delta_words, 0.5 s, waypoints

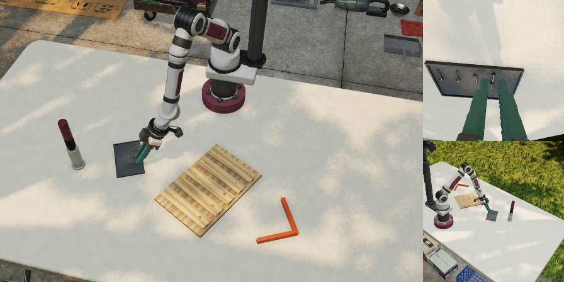R -240 1209 911, -48 87 -11, 21 -1 -98, 14. Camera 1241, 1 77 63, 100 -1 0

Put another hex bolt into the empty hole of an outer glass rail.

R left 3 down 14 away 1 tipleft 1
